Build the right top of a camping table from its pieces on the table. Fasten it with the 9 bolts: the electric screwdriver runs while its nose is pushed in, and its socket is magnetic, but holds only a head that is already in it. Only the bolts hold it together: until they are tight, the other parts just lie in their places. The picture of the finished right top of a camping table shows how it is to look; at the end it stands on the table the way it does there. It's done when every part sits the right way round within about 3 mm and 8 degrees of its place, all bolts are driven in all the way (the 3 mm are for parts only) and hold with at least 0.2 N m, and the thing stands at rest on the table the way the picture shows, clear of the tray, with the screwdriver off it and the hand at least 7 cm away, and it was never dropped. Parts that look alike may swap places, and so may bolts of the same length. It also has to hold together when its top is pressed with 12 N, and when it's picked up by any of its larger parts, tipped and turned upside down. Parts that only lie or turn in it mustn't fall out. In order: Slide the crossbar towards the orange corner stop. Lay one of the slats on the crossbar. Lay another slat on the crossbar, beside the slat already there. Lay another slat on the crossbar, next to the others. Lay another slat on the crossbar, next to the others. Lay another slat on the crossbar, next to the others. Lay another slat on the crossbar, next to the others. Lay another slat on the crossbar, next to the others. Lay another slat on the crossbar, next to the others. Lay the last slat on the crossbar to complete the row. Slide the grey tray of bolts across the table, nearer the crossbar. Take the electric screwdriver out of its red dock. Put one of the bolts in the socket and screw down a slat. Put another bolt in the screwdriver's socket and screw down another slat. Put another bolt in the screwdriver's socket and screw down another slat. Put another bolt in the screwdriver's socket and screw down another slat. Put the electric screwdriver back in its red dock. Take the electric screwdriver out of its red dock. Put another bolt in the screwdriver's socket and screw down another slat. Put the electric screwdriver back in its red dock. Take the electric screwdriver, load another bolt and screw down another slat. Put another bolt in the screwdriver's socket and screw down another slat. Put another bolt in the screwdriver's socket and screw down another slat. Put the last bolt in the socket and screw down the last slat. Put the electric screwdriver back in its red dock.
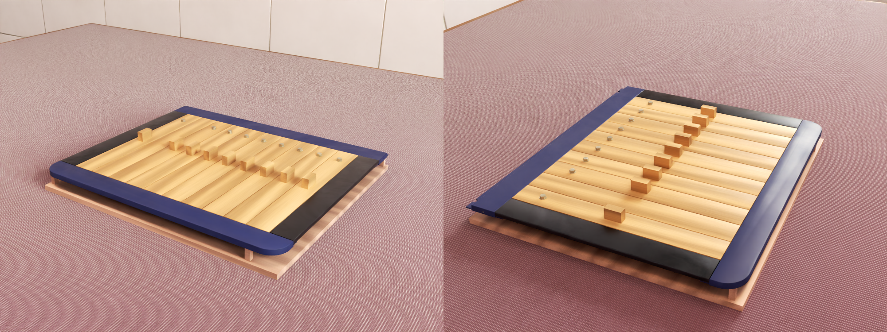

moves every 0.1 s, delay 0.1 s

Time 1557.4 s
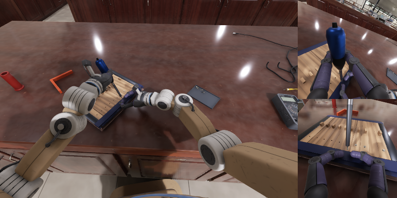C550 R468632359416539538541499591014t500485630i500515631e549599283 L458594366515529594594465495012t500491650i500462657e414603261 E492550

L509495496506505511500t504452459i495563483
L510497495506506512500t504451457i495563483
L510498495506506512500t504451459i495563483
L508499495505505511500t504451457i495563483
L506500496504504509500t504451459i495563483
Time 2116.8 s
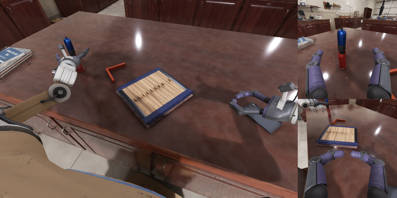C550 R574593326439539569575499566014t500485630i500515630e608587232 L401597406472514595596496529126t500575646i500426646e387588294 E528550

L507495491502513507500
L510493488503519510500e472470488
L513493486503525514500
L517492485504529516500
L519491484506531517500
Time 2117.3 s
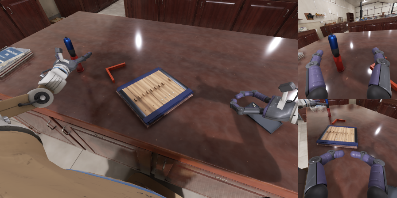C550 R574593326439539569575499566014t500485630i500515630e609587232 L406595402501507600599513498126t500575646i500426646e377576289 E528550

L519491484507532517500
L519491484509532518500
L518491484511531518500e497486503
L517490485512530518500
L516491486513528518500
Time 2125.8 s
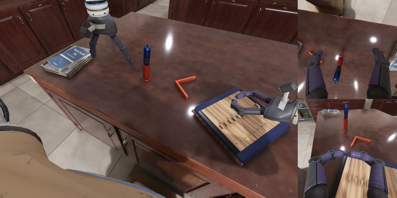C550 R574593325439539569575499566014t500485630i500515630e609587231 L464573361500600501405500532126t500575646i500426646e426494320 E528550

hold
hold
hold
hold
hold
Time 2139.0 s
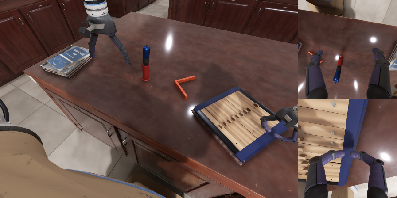C550 R622629309501600500557499418011t500486630i500514630e601541260 L463573361500600501405500532126t500575646i500426646e425494320 E528550

R499488497e496500503
R500485497
R500484497
R499485496
R499488497
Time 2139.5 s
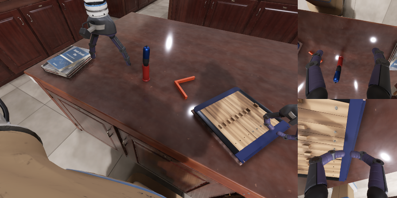C550 R622624310501600500557499418011t500486630i500514630e601539260 L464574361500600501405500532126t500575646i500426646e425494320 E528550

R499493497
R499496497
hold
hold
hold
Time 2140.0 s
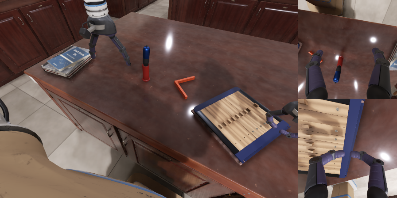C550 R622621309501600500557499418011t500486630i500514630e601536260 L464574361500600501405500532126t500575646i500426646e425494320 E528550

R499499497
hold
B500492500
B501477500
B501462500
B501452500
B501449499
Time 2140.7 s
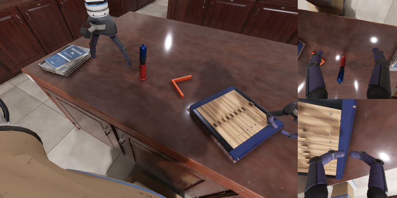C550 R623621309502600500557499418011t500486630i500514630e603537259 L465574360501600501405500532126t500575646i500426646e426494319 E528550

B501451499
B501462499
B501478500
hold
hold
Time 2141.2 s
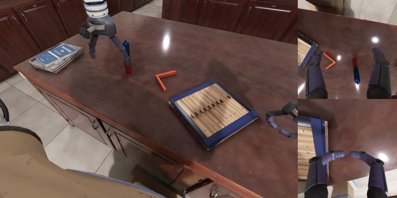C550 R621621310501600500557500418011t500486630i500514630e599536261 L463573361500600501405499532126t500575646i500426646e423494321 E528550

hold
hold
hold
hold
hold
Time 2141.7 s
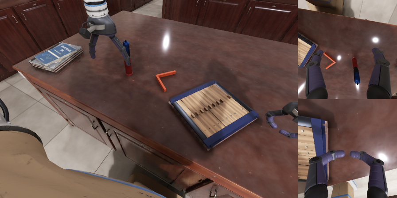C550 R622621309501600500557499418011t500486630i500514630e601537260 L463574361500600501405500532126t500575646i500426646e424494320 E528550

hold
hold
hold
hold
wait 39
L499499500501499499500
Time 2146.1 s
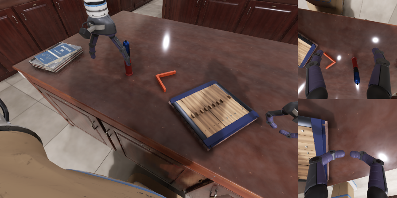C550 R622621309501600500557499418011t500486630i500514630e601536260 L464574361500600501405500532126t500575646i500426646e424494320 E528550

L497498504501498496500
L494498509503495492500t500495500i500506500
L490499517505491486500
L487499523506488480500i500502501
L485500528507485476500t500491502i500514503
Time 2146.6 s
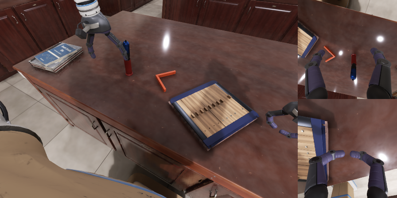C550 R622621309501600500557499418011t500486630i500514630e601536260 L461574367515599506404514523122t500570646i500431647e415497320 E528550

L485500530508481473500t500483503i500526504
L486502531509478469500t500483503i500528503
L488503528508477467500t500507498i500489497
L491505525507476466500t500514497
L494506522505475467500
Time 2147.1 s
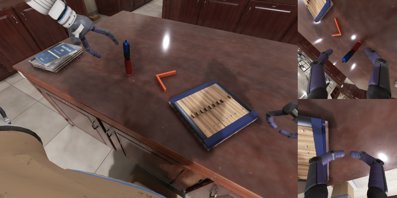C550 R622621309501600500557499418011t500486630i500514630e601537260 L454575385560573534425565492108t500565647i500440649e383526313 E528550

L496506519503475467500
L498507517502475466500
L499508514501475465500
L500508511499476466500
L501507508497478468500
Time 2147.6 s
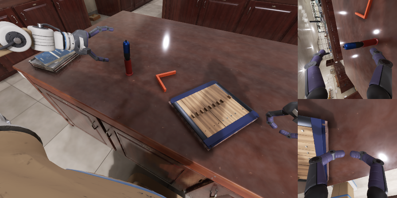C550 R622621309501600500557499418011t500486630i500514630e601537260 L453579395569533564482594470120t500569646i500432647e374550303 E528550

L502507505497480471500
L501506501497485477500
L499504499497489483500
L501503498497491485500
L502504498497491486500
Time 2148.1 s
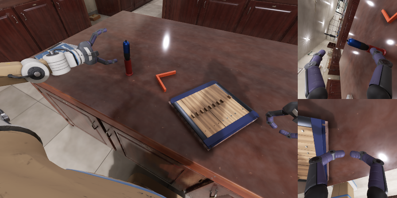C550 R622621309501600500557499418011t500486630i500514630e601537260 L453583397559513579528589465120t500569646i500432647e376557303 E528550

L504506499496490483500
L507512498493486475500
L512516497490483469500
L515520495488482466500
L518521493487483466500e547560486
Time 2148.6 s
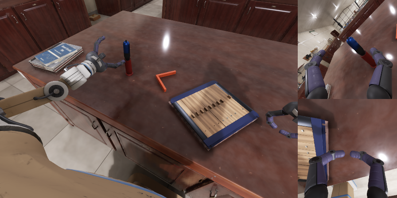C550 R622621309501600500557499418011t500486630i500514630e601537260 L457591397540503591572560466120t500569646i500432647e387587296 E528550

L521522490486485467500
L523522492486486469500
L523519497487489473500
L520514504490492479500
L517509511494495486500
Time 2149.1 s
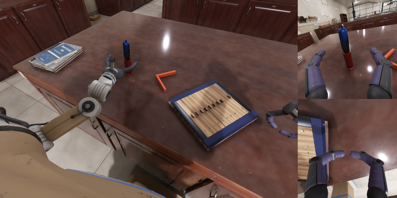C550 R622621310501600500557499418011t500486630i500514630e601537260 L466602395523509597596512476120t500569646i500432647e408605290 E528550

L513505517496497492500
L507501520498498496500
L504499519e510495517
L502499513
L501498507
